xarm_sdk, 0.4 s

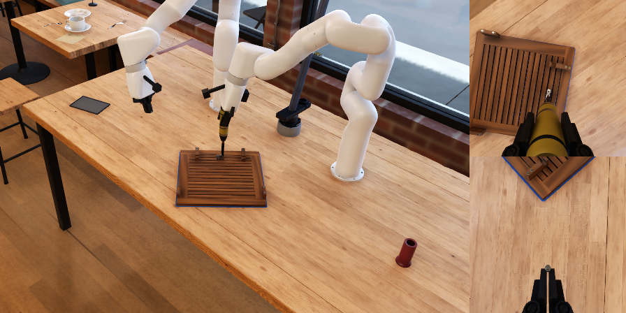R 463 -360 146, -3 32 -95, 100 7 -1, 2. L 364 -44 203, 21 -13 -97, -57 -82 -1, 33. Camera 1456 942 1137, -61 -52 -60, -68 73 6
right.set_servo_cartesian([463.0, -359.8, 146.2, -179.2, -18.8, 93.6])
right.set_gripper_position(19)
left.set_servo_cartesian([363.5, -44.3, 203.3, -179.4, -14.2, -35.2])
left.set_gripper_position(317)

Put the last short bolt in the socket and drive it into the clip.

right.set_servo_cartesian([462.3, -352.9, 146.5, -179.8, -18.9, 94.7])
right.set_gripper_position(0)
left.set_servo_cartesian([363.7, -44.8, 204.6, -179.5, -14.3, -35.2])
left.set_gripper_position(0)
